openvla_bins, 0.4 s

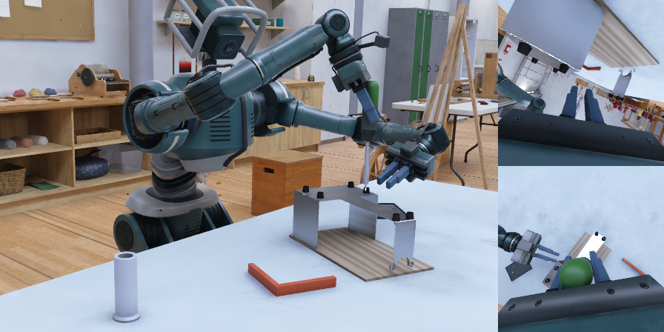R 266 -107 1280, 44 90 6, -27 19 -94, 32. L 322 35 1415, -71 50 -50, 69 35 -63, 15. Base. Camera 465, 2 -98 -20

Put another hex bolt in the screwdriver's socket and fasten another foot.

80 121 168 127 101 124 0 140 117 199 189 115 100 34 128 128 128
